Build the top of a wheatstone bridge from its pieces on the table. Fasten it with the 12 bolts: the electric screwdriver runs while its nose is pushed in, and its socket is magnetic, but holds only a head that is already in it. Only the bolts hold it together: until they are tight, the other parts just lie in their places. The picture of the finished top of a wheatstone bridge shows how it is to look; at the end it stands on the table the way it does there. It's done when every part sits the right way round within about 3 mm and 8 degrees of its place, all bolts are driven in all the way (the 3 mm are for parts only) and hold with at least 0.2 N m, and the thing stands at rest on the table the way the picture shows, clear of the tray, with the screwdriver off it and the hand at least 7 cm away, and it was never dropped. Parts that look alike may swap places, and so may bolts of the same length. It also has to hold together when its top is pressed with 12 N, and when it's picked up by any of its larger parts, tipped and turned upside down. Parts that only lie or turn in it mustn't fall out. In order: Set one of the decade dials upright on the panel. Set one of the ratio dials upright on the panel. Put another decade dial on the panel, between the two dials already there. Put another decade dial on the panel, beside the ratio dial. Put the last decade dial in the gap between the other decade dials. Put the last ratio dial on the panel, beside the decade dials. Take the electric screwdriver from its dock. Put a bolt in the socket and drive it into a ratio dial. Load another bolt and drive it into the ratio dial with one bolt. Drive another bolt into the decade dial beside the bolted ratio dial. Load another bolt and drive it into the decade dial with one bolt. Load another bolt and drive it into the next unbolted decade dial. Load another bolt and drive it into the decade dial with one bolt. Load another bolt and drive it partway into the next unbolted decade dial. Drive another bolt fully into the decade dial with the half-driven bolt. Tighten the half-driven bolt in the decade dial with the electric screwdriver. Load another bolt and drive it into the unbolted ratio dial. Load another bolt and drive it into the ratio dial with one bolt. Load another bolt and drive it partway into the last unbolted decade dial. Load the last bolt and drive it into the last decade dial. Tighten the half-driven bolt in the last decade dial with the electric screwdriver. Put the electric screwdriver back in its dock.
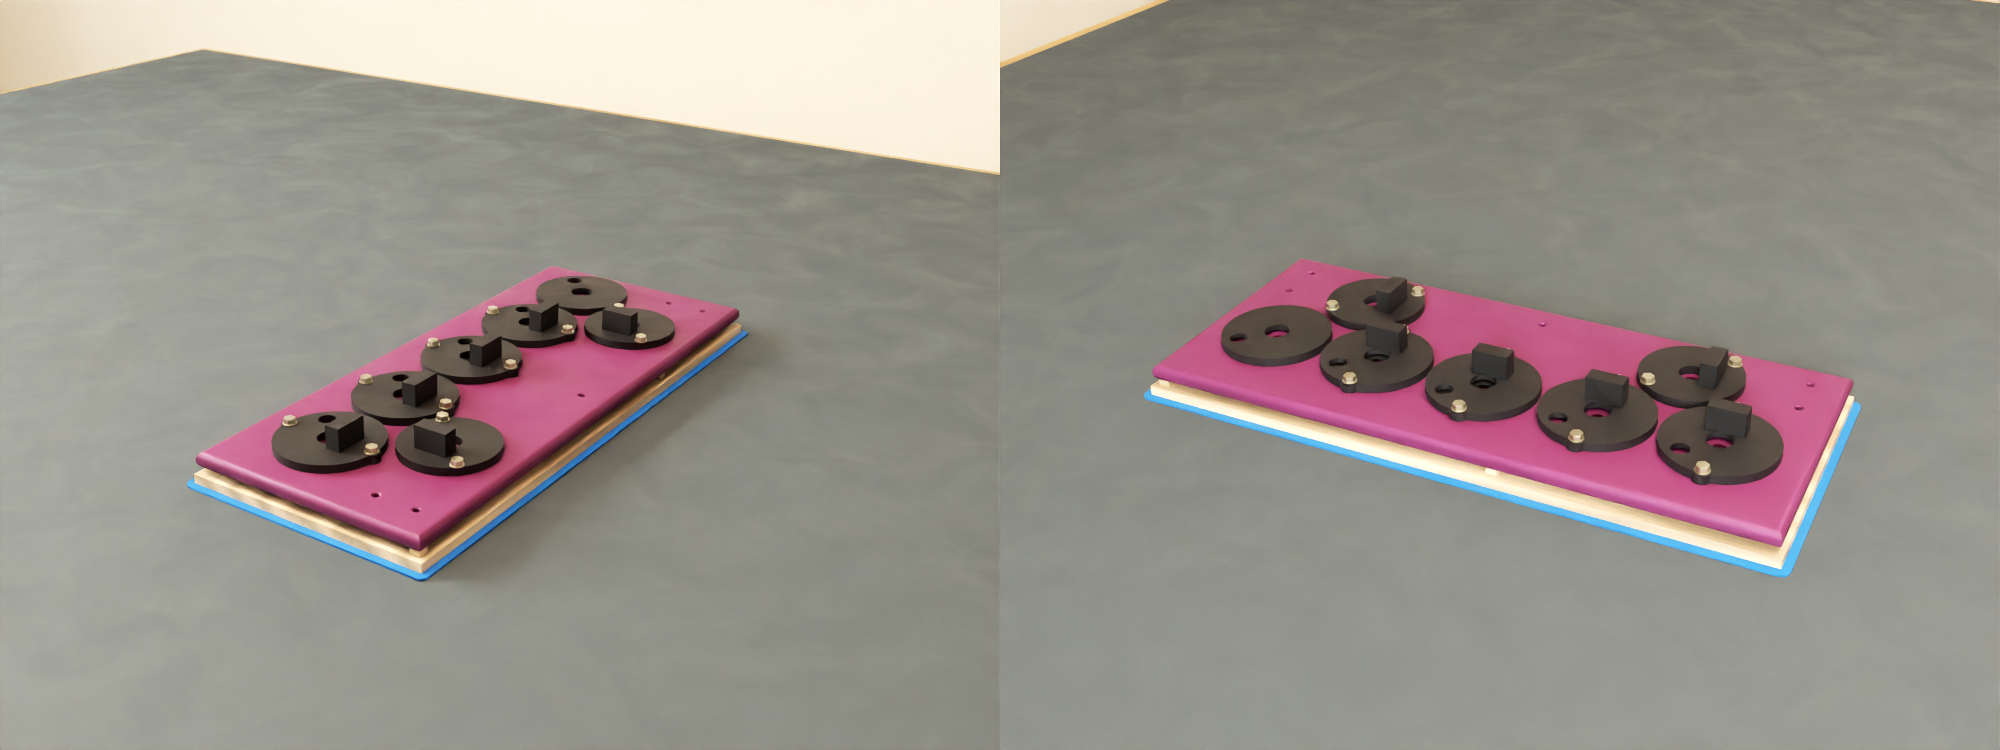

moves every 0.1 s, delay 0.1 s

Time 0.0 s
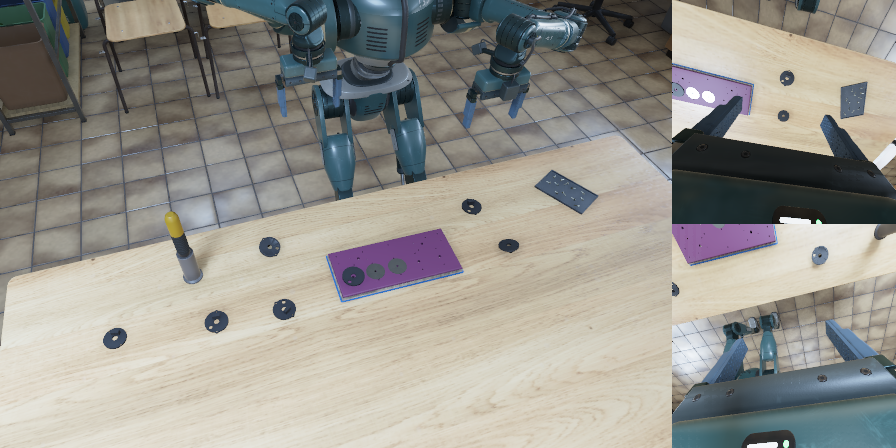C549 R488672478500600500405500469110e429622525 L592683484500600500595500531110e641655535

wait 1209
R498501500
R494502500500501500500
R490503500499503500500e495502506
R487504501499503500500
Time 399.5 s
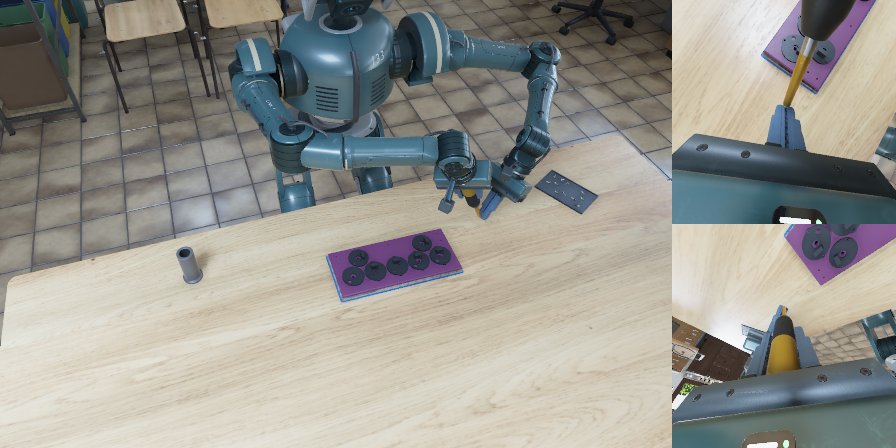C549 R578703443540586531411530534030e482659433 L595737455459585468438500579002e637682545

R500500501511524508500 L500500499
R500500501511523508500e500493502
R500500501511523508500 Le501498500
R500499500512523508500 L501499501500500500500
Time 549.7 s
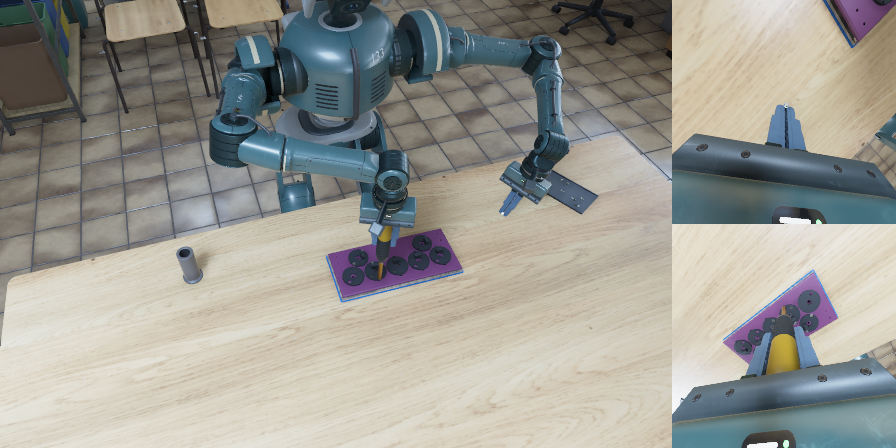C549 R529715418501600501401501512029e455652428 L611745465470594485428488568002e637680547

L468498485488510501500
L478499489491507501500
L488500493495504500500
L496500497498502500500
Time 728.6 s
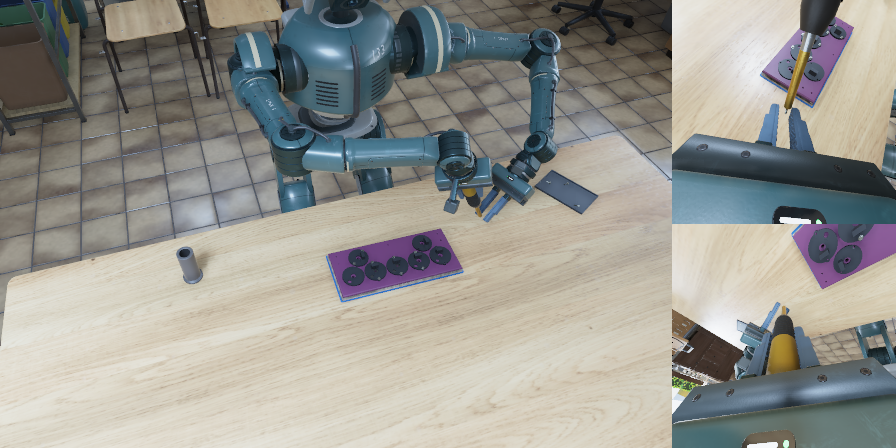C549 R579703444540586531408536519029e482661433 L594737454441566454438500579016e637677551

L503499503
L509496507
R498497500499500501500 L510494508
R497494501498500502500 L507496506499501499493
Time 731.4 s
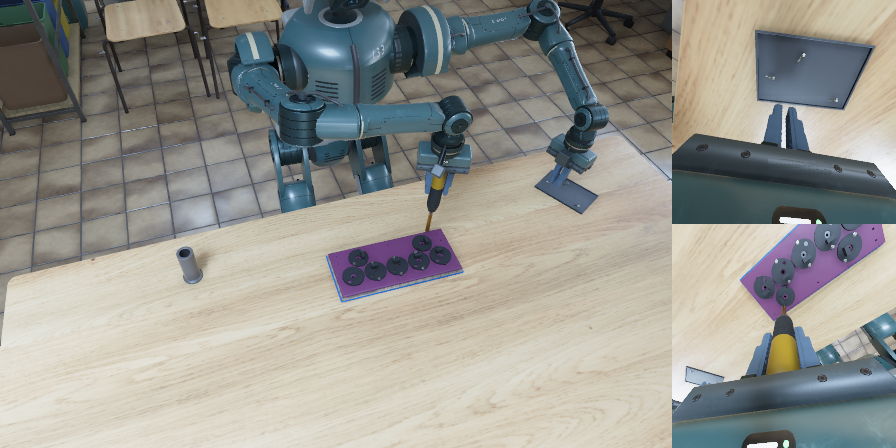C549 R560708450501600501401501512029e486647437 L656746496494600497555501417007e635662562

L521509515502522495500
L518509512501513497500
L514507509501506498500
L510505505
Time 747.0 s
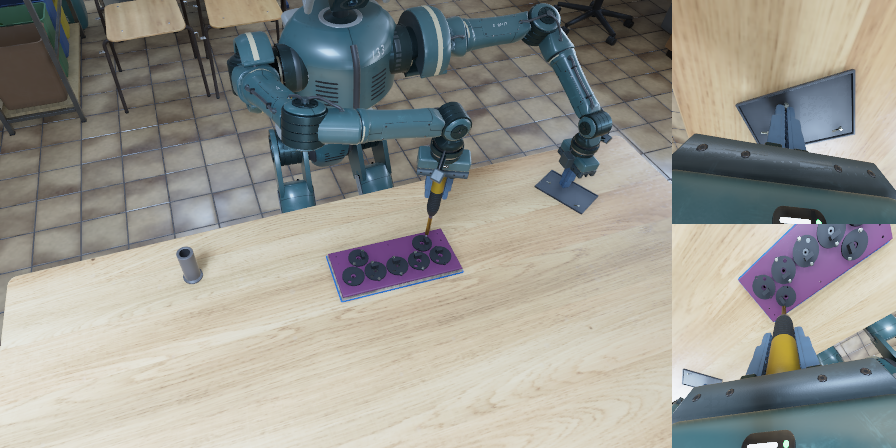C549 R561712451501600501401501512029e487649437 L667756503500600501525501403002e635665561

R500502500
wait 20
R499500500
R499498501
R499497501
hold
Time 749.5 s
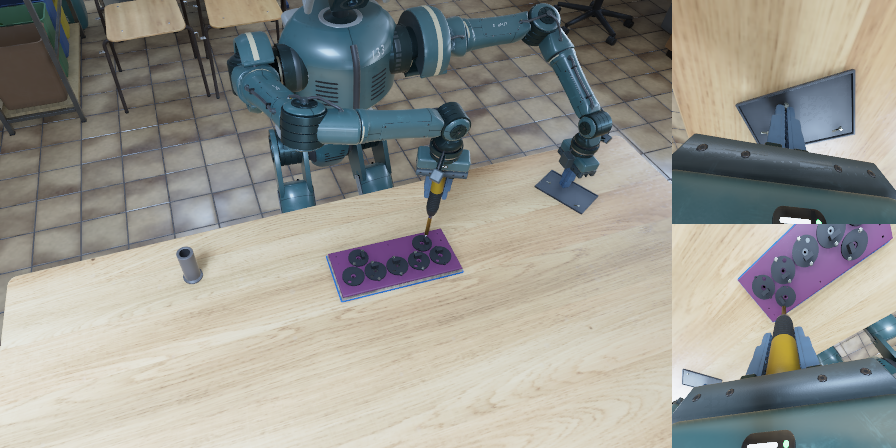C549 R560712451501600501401501512029e487649437 L667756503500600501525501403002e635665561

R500499500
R499501499
R499502500
R500502500
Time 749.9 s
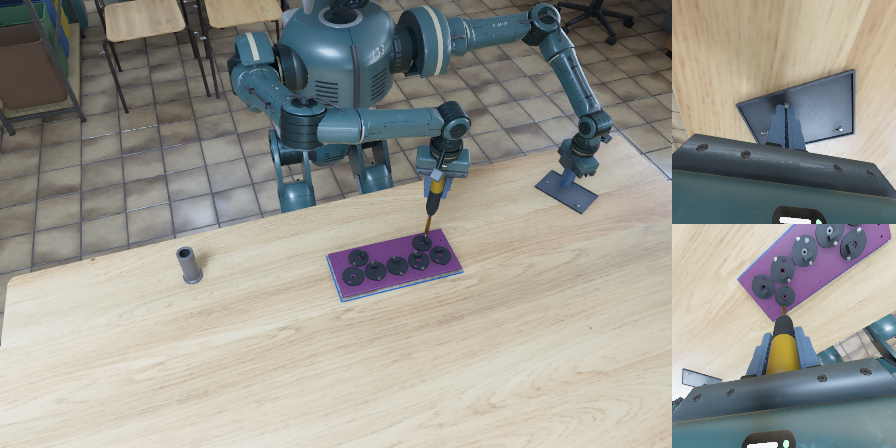C549 R560712451501600501401501512029e487649437 L667756503500600501525501403002e635665561

hold
R501502500
hold
hold
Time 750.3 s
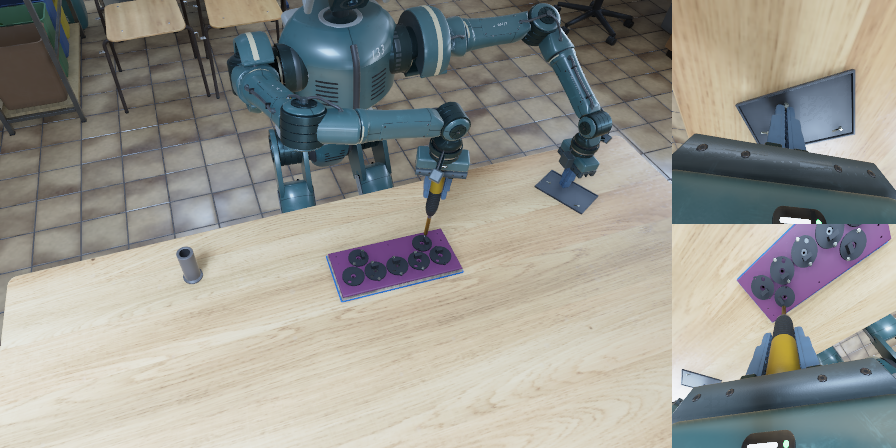C549 R560712451501600501401501512029e487649437 L667756503500600501525500403002e635665561

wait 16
R501500500
R501497500
hold
hold
R501500500
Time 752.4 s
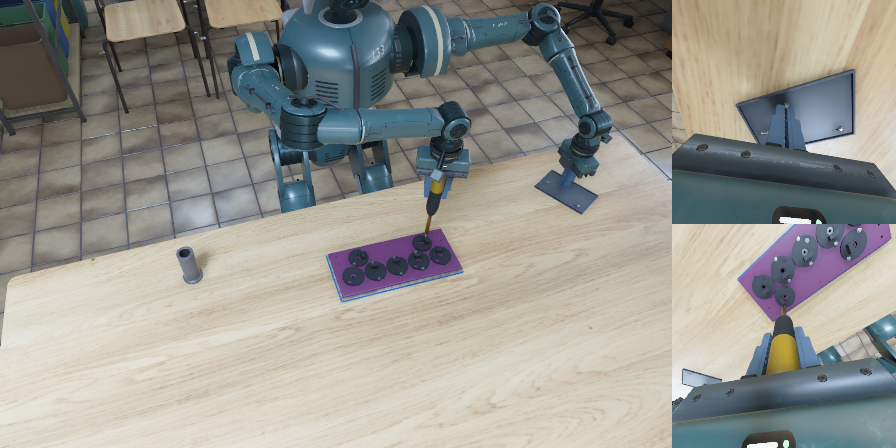C549 R560712451501600501401501512029e487649437 L667756503500600501525501403002e635665561

R501501500
R500502499
R500502499
hold
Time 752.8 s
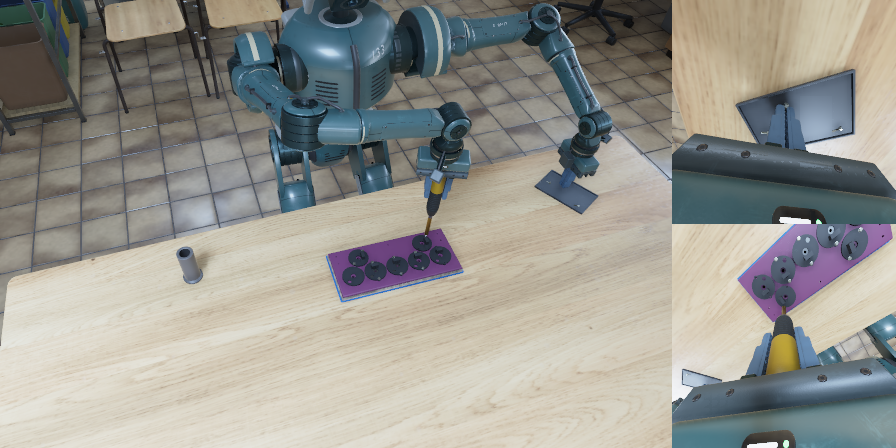C549 R560712451501600501401501511029e487649437 L667756503500600501525501403002e635665561

hold
hold
hold
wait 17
R501500500
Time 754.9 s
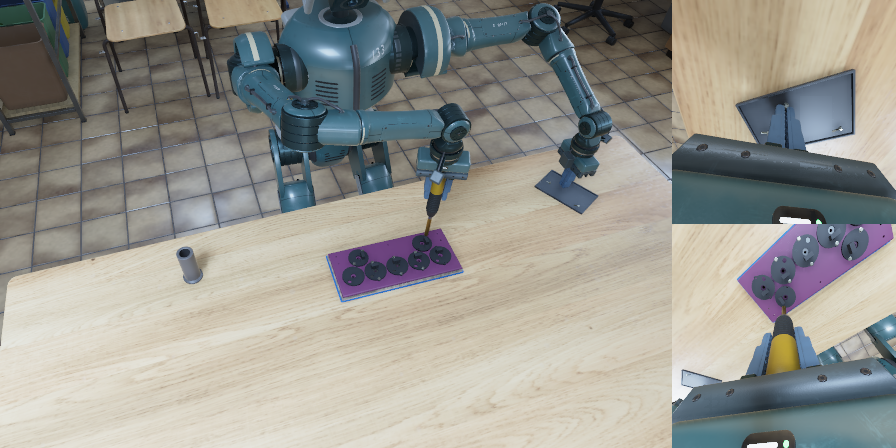C549 R560713451501600502401501512029e487650437 L667756503500600501525501403002e635665561

R501501500 L500498500
R500503500 L500495500500499500500
R500504500 L497490497499495501500
R500505500e500499501 L493487495498489503500
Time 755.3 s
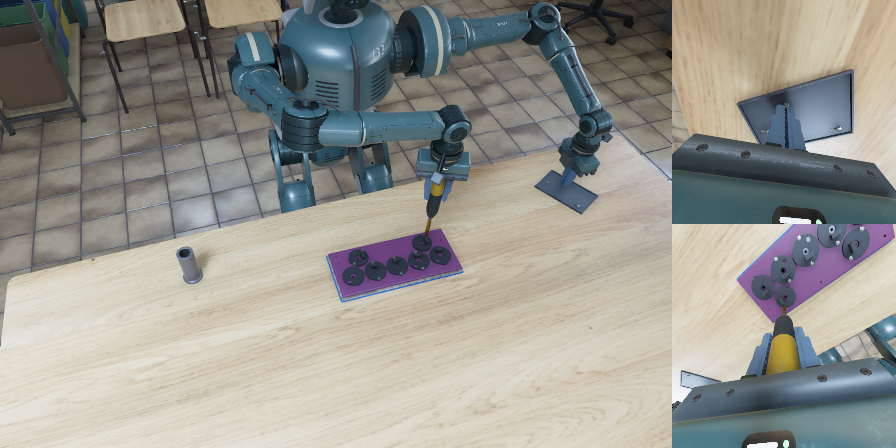C549 R561714451501600502401501512029e487650437 L667754503500600500526500404002e635665561

R500506500 L487489493498481504500
R500506500 L482493490498475505500
R500507500 L479496487497471507500
R500507499 L478498486497469508500
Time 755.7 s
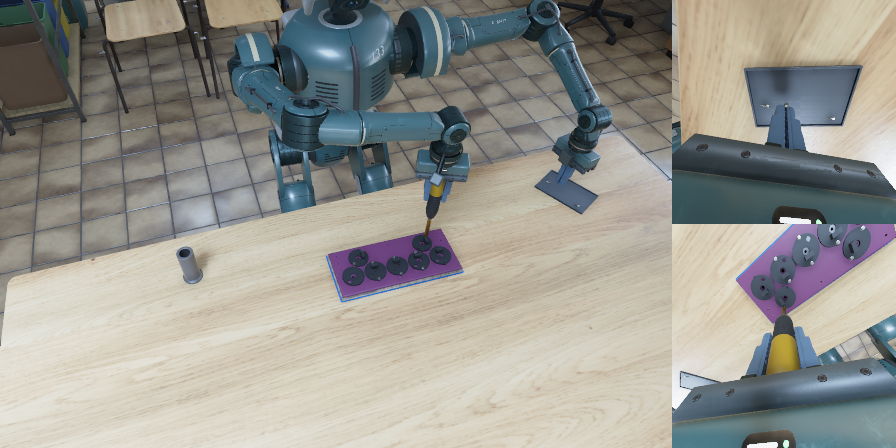C549 R560715451501600502401501512029e487650437 L661750499494600496555500416002e635663562

R500507500 L478498485498468509500
R500508500 L478498484499468510500
L478499484500468510500
L479499485501469511500
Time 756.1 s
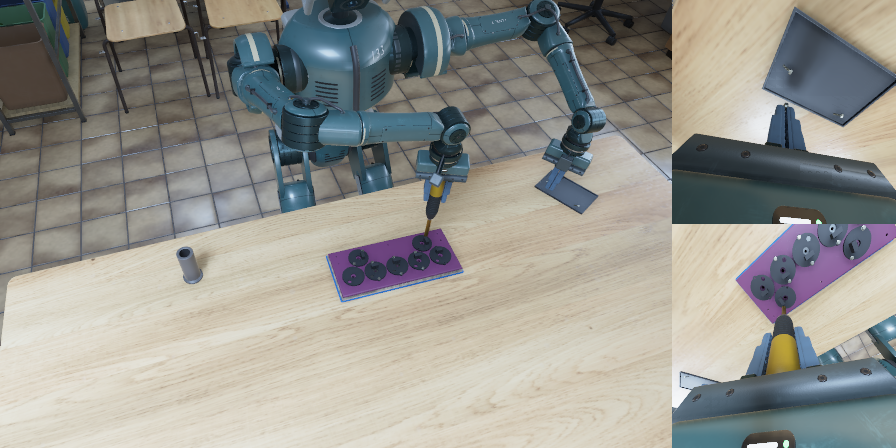C549 R560715451501600501401501512029e488650437 L651749493484598488587508452002e635663562

L479499485502469512500
R500508499 L478499485502469512500
L479499485503469512500
R500509500 L479499484504469512500
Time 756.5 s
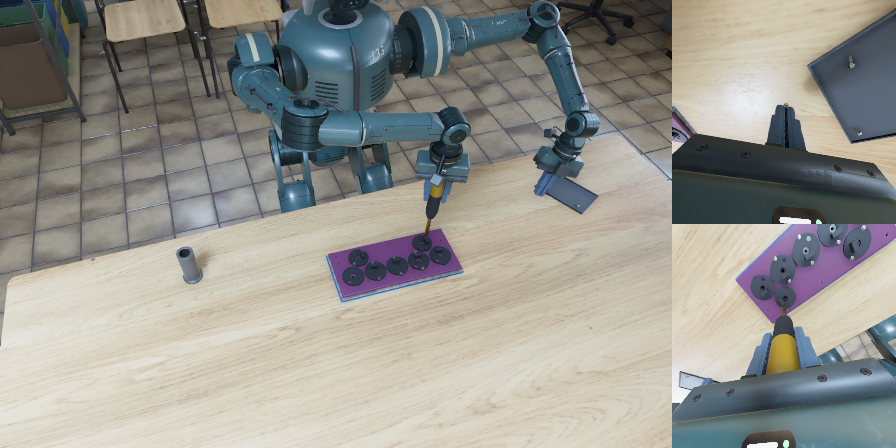C549 R561715451501600502401501512029e488650437 L641748486475595481597525497002e635664561

L478499484504470513500
L478498486505471514500
L478498486506470515500
L477498485506471515500
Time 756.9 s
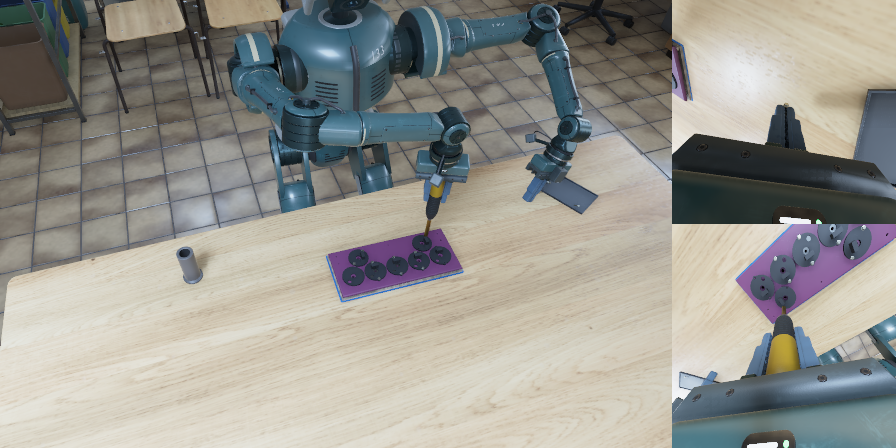C549 R561715451501600501401501512029e488650437 L631747480466591475581542541002e635666560

L477499486507472516500
L477499486508471516500
L477499485509472517500
L478498484509473517500
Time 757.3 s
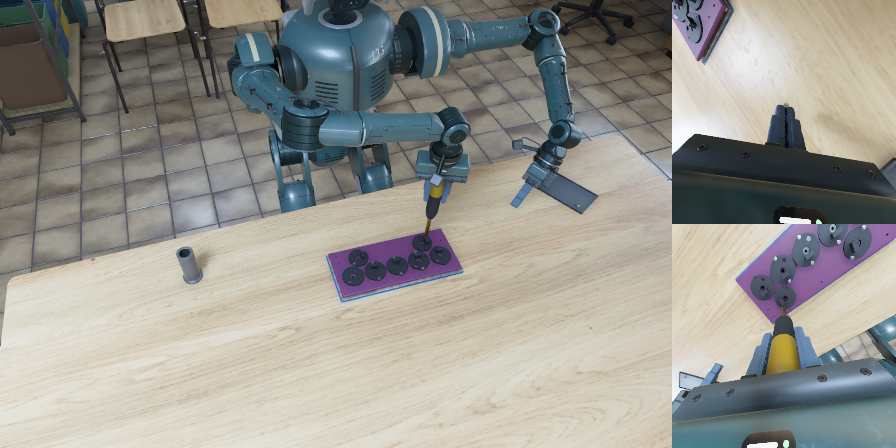C549 R561716451501600501401501512029e488650437 L621747474458585468544550575002e636668559

L478498484509474517500
L477498485510474518500
L478498485511474519500
L479497485512475519500
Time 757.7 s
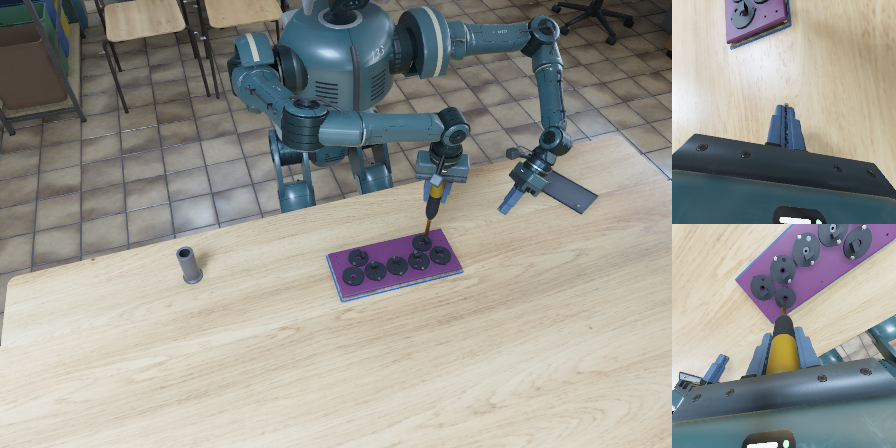C549 R561716451501600501401501512029e488650437 L611746467450578462497542590002e636672557

L480497485512476519500
L479497486512477520500e501505493
L481497487512479518500
L484498488511482516500
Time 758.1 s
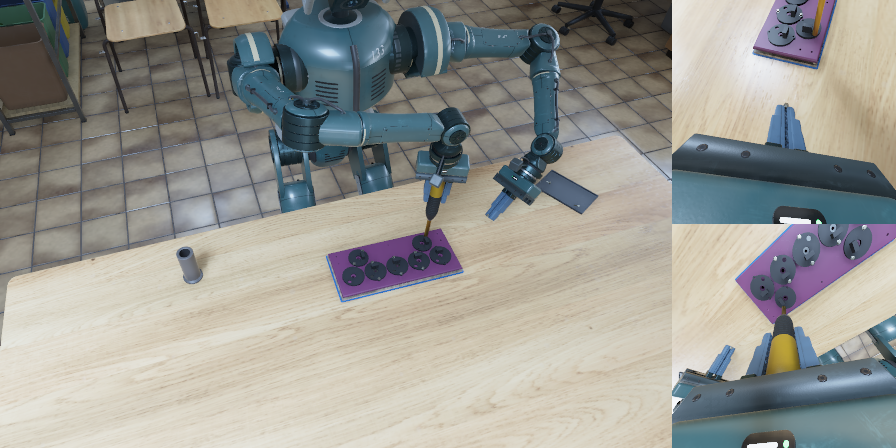C549 R561716451501600501401501512029e488650437 L602744461443570456455518588002e636676554

L488500493508487512500
L493500495505492508500
L497500498502496504500
hold
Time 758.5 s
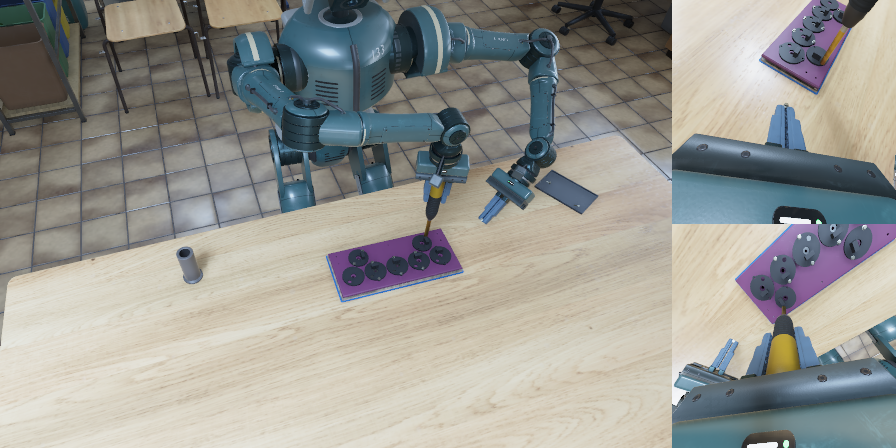C549 R561716451501600501401501512029e488650437 L597744458440565454439500579002e636678552

hold
hold
L500501499501500500500
hold
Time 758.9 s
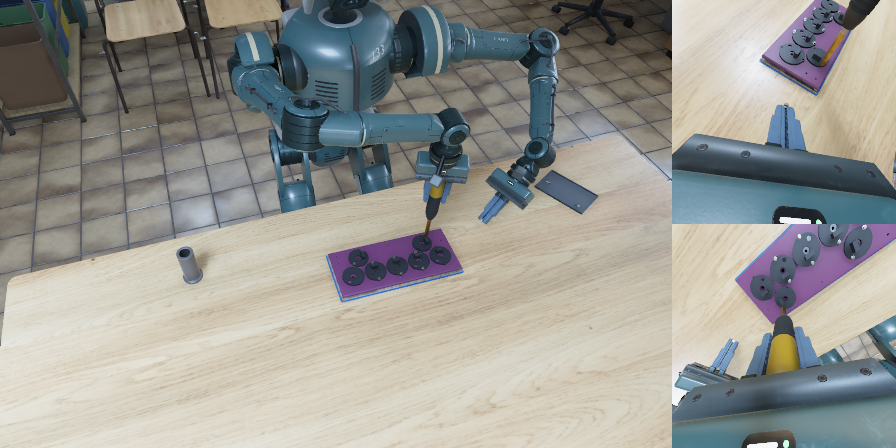C549 R561716451501600501401501512029e488650437 L597744458440565453439500579002e636678552

hold
hold
hold
hold
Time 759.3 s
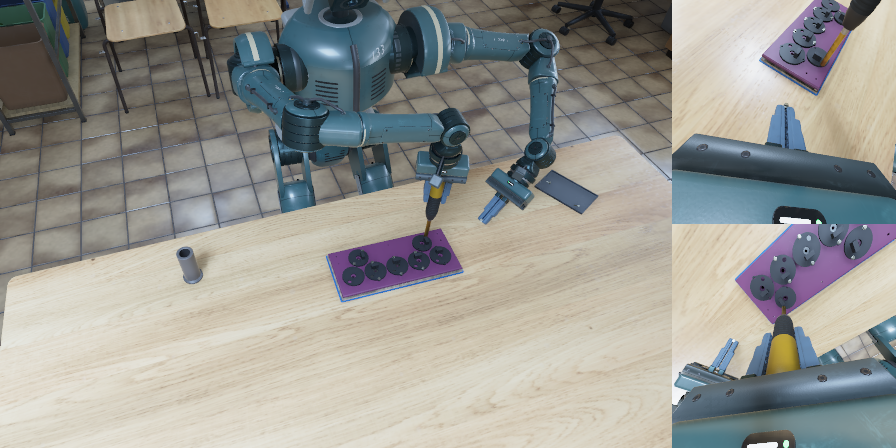C549 R561716451501600501401501512029e488650437 L597744458440565454439500579002e636678552

hold
hold
hold
hold
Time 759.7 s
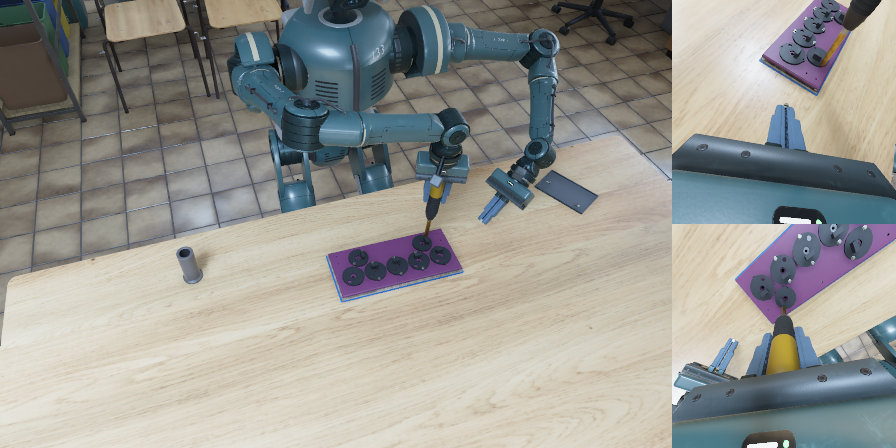C549 R561716451501600501401501511029e488650437 L597744458440565454439500579002e636678552

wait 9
R500504499
R500503500
R500499500
R500494499
R500488499500500499500
R502480500500500498500
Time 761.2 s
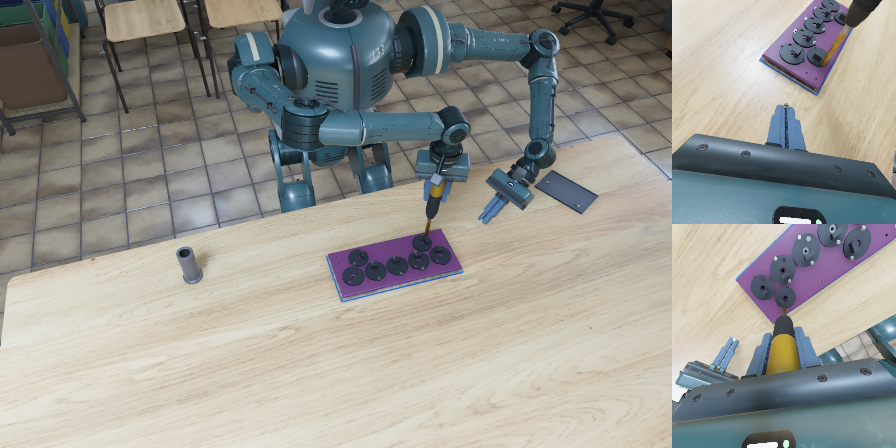C549 R561715451501600502401501511029e487649437 L597744457440565454439500579002e636678552

R506477499502500496500
R511477495505500494500
R517479491508500491500
R522482490510500487500
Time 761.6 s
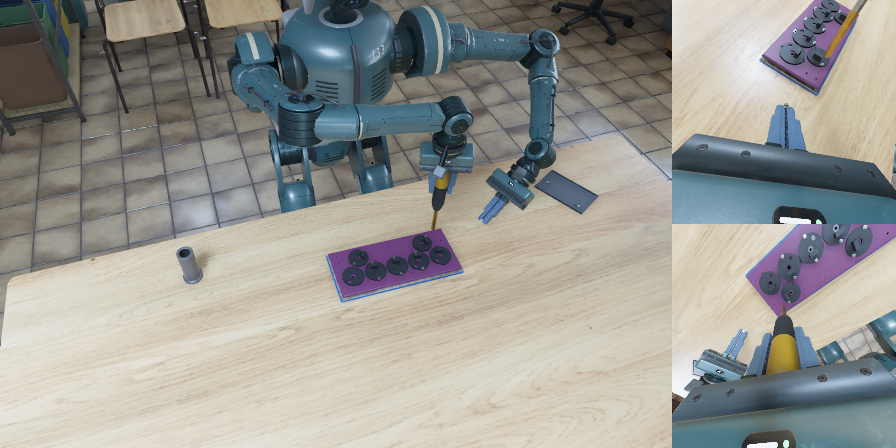C549 R563706450507600505401506512029e486647437 L597744457440565454439500579002e636678552

R524486490511500485500
R524490490511500485500
R521497492510500487500
R516503494509500488500
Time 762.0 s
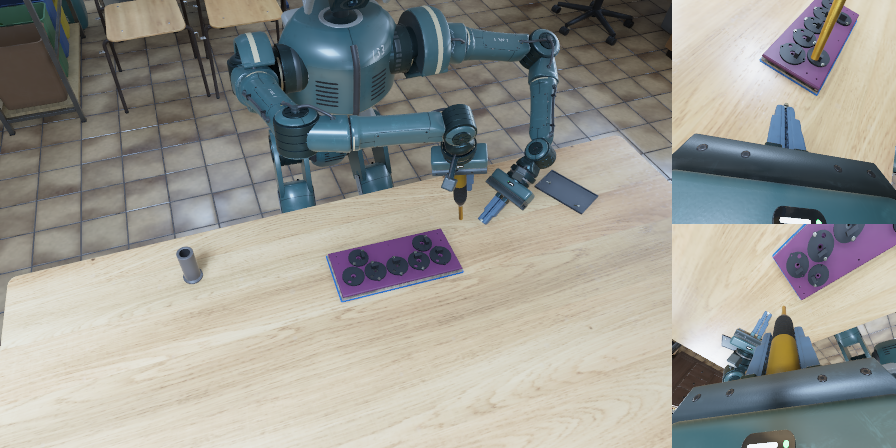C549 R573700445527594521404524514029e484653434 L597744457440565454439500579002e636678552

R510506497507500491500
R506507499504500494500
R503505500502501497500
hold
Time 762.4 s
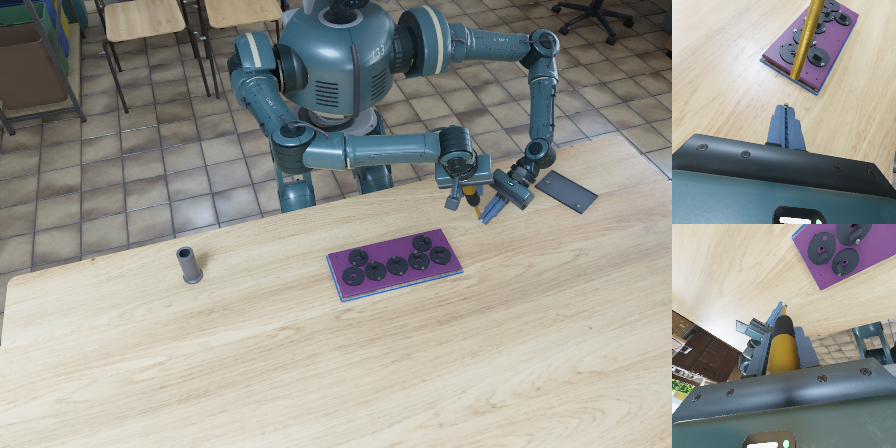C549 R578702443540587530408536517029e483660433 L597744457440565454439500579002e636678552

hold
R500500501
hold
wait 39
L499498500
